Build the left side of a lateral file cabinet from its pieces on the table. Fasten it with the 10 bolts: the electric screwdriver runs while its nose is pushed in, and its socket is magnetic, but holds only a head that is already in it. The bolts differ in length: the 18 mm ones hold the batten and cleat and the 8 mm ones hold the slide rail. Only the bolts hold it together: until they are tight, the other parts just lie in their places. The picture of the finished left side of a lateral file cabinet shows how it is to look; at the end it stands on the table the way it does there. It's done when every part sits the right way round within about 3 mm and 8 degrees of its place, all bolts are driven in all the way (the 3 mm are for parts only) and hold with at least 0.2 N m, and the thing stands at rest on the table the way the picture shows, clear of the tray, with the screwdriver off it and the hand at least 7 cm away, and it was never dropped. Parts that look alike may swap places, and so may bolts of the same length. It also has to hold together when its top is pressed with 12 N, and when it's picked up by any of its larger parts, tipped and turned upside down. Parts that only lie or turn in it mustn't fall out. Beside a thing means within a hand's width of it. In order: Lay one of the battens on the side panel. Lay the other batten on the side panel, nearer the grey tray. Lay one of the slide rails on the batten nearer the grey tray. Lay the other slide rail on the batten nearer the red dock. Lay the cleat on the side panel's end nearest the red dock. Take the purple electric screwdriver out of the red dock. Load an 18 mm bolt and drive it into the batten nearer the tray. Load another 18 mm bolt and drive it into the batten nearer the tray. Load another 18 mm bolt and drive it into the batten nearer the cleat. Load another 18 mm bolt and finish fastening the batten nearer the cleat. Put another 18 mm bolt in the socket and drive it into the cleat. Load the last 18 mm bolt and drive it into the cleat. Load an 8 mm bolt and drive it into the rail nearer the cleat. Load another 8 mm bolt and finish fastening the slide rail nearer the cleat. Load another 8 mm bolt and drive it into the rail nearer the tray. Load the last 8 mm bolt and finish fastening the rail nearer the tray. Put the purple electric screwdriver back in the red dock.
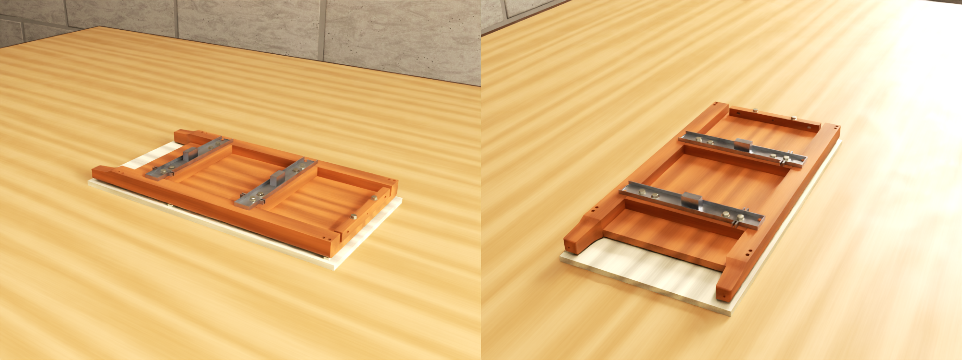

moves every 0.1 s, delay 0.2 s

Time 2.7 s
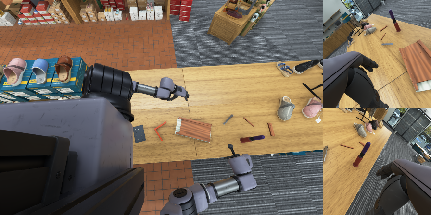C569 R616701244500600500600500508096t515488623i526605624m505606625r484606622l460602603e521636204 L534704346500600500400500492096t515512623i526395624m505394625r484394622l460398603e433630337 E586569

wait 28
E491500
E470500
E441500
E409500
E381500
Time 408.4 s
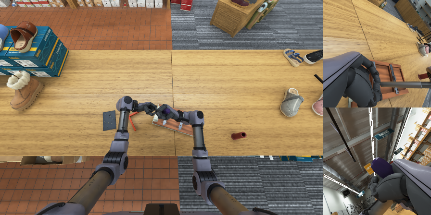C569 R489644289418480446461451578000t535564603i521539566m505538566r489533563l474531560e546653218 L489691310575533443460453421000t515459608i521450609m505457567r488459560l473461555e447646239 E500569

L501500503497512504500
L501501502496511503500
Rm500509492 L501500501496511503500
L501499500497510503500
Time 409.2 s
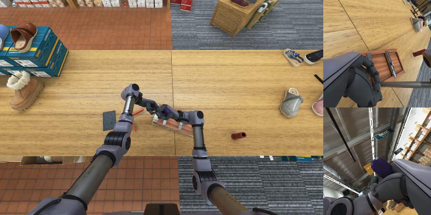C568 R489644289418480446461451578000t535564603i521539566m505538566r489533563l474531560e546653218 L489691310552532421444443440000t515459608i521450609m505457567r488459560l473461555e451634258 E500569

L499501501
Lt501497499
hold
hold
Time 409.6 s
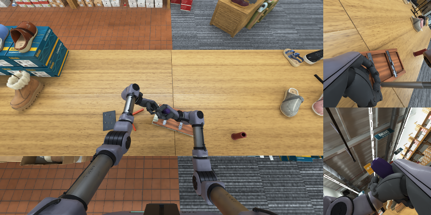C569 R489644289418480446461451578000t535564603i521539566m505538566r489533563l474531560e547653218 L489691310552532421444443440000t515460608i521450609m505457567r488459560l473461555e451633259 E500569

hold
Lt501496498i500502499
hold
hold
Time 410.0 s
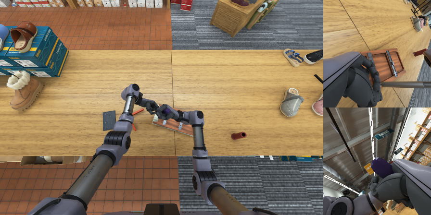C569 R489644289418480446461451578000t535564603i521539566m505538566r489533563l474531560e547653218 L488692310552532421444443440000t515460608i521451609m505457567r488459560l473461555e451633259 E500569

hold
Rr500508490
hold
Rm500509491
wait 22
Ri500506492
hold
Lt501498498i500500499m500500501r500500501
Lt500502499i500495500m500500504r500501504l500501503
Lt500507501i501491501m500500506r500501505l500501504
Lt500507501i501490502m500500506r500501505l500501504
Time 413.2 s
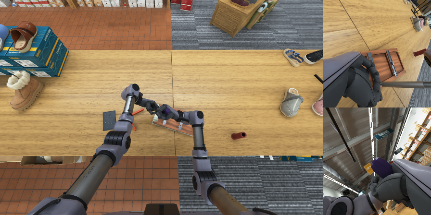C569 R489644289418480446461451578000t535564603i521539566m505538566r489533562l474531560e547653218 L488692310552532421444443440000t515459608i521450609m505457567r488459560l473461555e451633259 E500569

Lt500506501
L500500500t500502500i500498500
Ll500500501
hold
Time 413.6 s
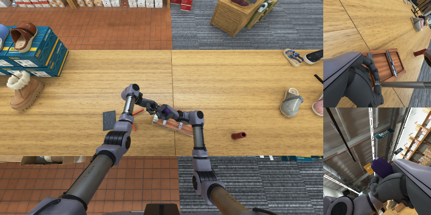C569 R489644289418480446461451578000t535564603i521539566m505538566r489533562l474531560e547653218 L488692310552532421444443440003t515467609i522440610m505457574r489460566l473463559e451633259 E500569

R504502501499500498500
R510505502497501496500
R513511512494501493500
R511516525491501489500
R507519535490502487500 L500500500500502502500
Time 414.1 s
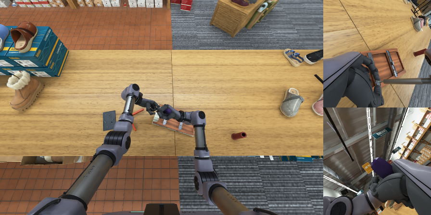C569 R492646290417481447459455580000t535564603i521539566m505538566r489533562l474531560e549653218 L489692310552532421444443440003t515467609i522440610m505457574r489460566l473463560e451633259 E500569

R505521539489502487500 L500501497499505505500
R504523537490502488500 L501502493499508507500
R504523533491502489500 L501503490500510509500
R503519523495502493500 L501503488500511511500
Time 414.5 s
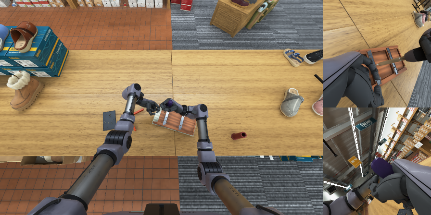C569 R495655305414488451455476586000t535564603i521539566m505538566r489533562l474531560e553651227 L488692309546534418444440443003t515467609i522440610m505457574r489460566l473463560e452633259 E500569

R502515512498501496500 L501504488500510511500
R500510505m500509492 L501503491501509508500
R500504502 L500502495501506505500
L500501498500504504500
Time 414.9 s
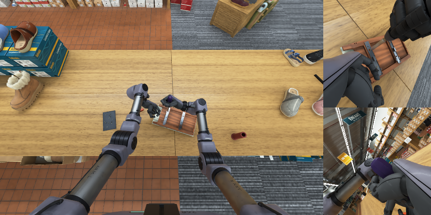C569 R496663314412491453455486588000t535564603i521539566m505538566r489533562l474531560e554647238 L488694304528540413446431451003t515467609i522440610m505457574r489460566l473463560e458632259 E500569

R500500500
R500500500
hold
R500500500500500499500
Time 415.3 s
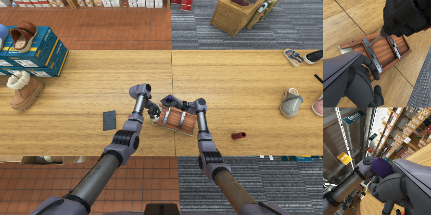C569 R496664314412492454455486588000t535564603i521539566m505538566r489533562l474531560e554647239 L488695303522541411447429454003t515467609i522440610m505457574r489460566l473463560e461631259 E500569

Rr500508491
hold
Ri500506493
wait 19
Rm500509491
hold
hold
hold
hold
hold
hold
R500500501
R500503502
R500505502
R500504501l498510488
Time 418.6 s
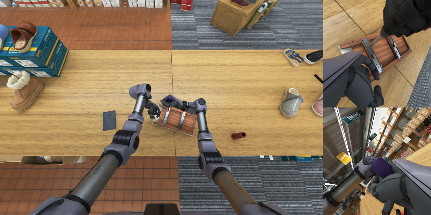C569 R496664314412492454455487588000t535564603i521539566m505538566r489533563l474531560e554647239 L488695303522541411447429454003t515467609i522440610m505457574r489460566l473463560e461631259 E500569

hold
hold
hold
hold
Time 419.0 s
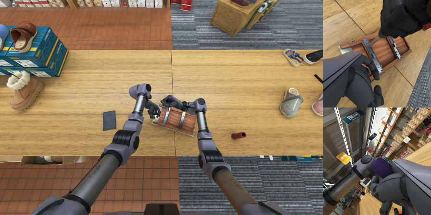C569 R496666315412492453455487588000t535564603i521539566m505538566r489533563l474531560e554646240 L488695303522541411447429454003t515467609i522440610m505457574r489460566l473463560e461631259 E500569

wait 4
R500501500
R500503500
R500504500l498509488
R500504500
R500503501
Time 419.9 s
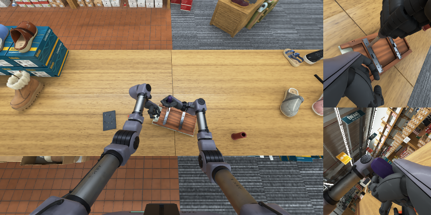C569 R496666315412492454455487588000t535564603i521539566m505538566r489533563l474531560e554646240 L488695303522541412447429454003t515467609i522440610m505457574r489460566l473463560e461631259 E500569

R500503501
R500503500
R500504500
R500505499
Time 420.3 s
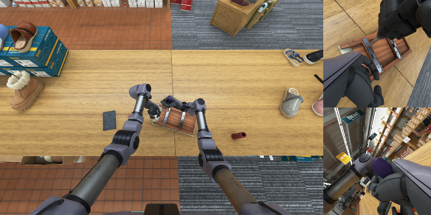C569 R496668315412492454455487588000t535564603i521539566m505538566r489533563l474531560e554646241 L488695303522541411447429454003t515467609i522440610m505457574r489460566l473463560e461631259 E500569

hold
R500504499
hold
R501504500
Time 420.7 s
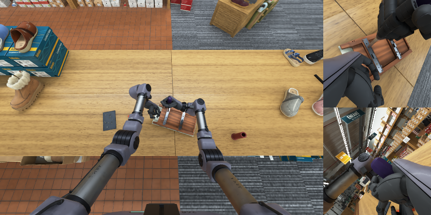C569 R496669315412493454455487588000t535564603i521539566m505538566r489533563l474531560e554646241 L488695303522541412447429454003t515467609i522440610m505457574r489460566l473463560e461631259 E500569

hold
hold
R501504499
hold
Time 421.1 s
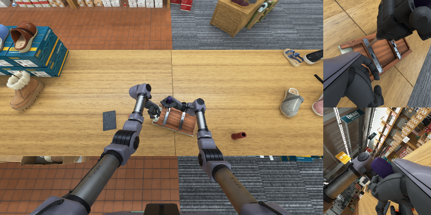C569 R496669315412493454455487588000t535564603i521539566m505538566r489533563l474531560e554646241 L488695303522541412447429454003t515467609i522440610m505457574r489460566l473463560e461631259 E500569

Rr500508490
R501504499
Ri500506492
hold
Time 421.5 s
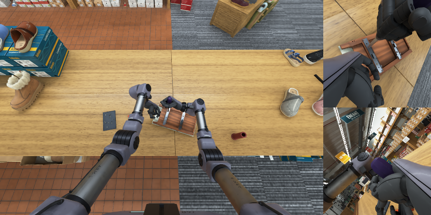C569 R496669315412493454455487588000t535564603i521539566m505538566r489533563l474531560e554646241 L488695303522541412447429454003t515467609i522440610m505457574r489460566l473463560e461631259 E500569

R501504499
Rl498509487
hold
R502504499
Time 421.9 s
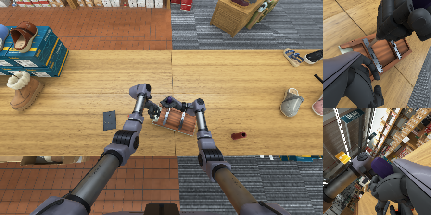C569 R496669315412493454455487588000t535564603i521539566m505538566r489533562l474531560e553646241 L488695303522541412447429454003t515467609i522440610m505457574r489460566l473463560e461631259 E500569

hold
hold
R501504500
hold
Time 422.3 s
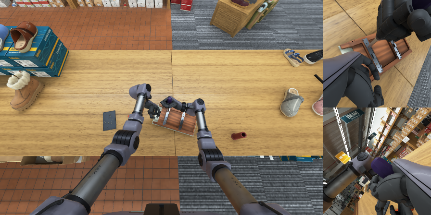C569 R496670315412493454455487588000t535564603i521539566m505538566r489533562l474531560e554646241 L488695303522541412447429454003t515467609i522440610m505457574r489460566l473463560e461631259 E500569

R501504499
hold
R502504499
Rm500509492
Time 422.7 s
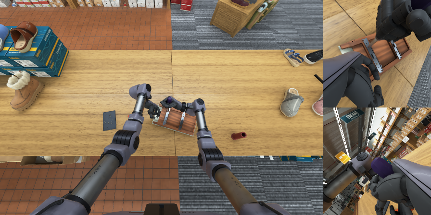C569 R495670315412493454455488588000t535564603i521539566m505538566r489533562l474531560e553646242 L488695303522541412447429454003t515467609i522440610m505457574r489460566l473463560e461631259 E500569

hold
R501504499
hold
hold
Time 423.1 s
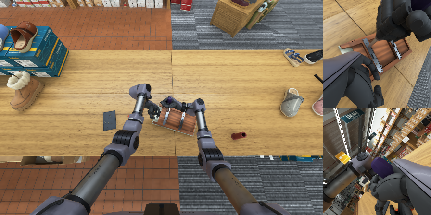C569 R496670315412493454455488588000t535564603i521539566m505538566r489533562l474531560e554646242 L488695303522541412447429454003t515467609i522440610m505457574r489460566l473463560e461631259 E500569

R502504499i500506493
hold
R501504500r500508491
hold
